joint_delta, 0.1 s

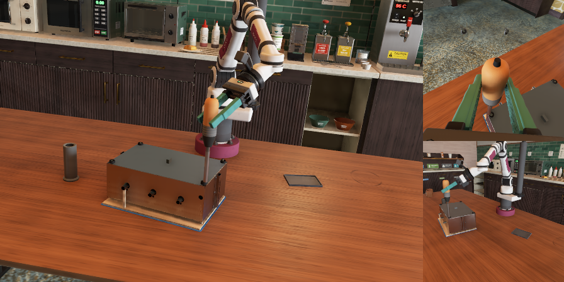R joints -24 29 91 -88 62 -90, 551 40 1052, 65 -54 -53, -64 -76 -1, 35. Camera 1500 181 1355, -93 -13 -35, -16 98 8

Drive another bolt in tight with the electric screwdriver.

R501495503510503486490
